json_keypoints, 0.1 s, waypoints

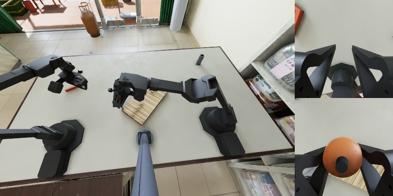R 198 126 140, 7 32 -94, 97 -23 0, 38. L 302 342 149, 1 0 -100, -48 -88 -1, 34. Head -6 60. Camera -94 -7 652, 50 -5 -87, -10 -100 0
{"right": {"points": [189.1, 87.7, 253.1, 169.9, 132.8, 139.8, 226.0, 119.4, 139.7]}, "left": {"points": [301.0, 341.2, 269.5, 289.3, 318.1, 149.3, 315.3, 365.0, 149.7]}, "head": [-0.099, 1.047]}

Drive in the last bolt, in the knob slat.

{"right": {"points": [188.4, 86.5, 252.6, 172.2, 132.3, 139.8, 223.8, 119.9, 139.8]}, "left": {"points": [301.5, 341.0, 268.9, 289.1, 318.2, 148.8, 315.2, 364.9, 149.1]}}
